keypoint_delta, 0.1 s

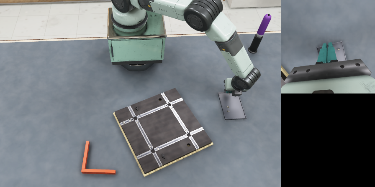R 412 1034 764, 1 92 40, 100 0 -2, 6. Camera 1071, 0 81 58, 100 0 0

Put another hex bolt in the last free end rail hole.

R492494491482493510491493517
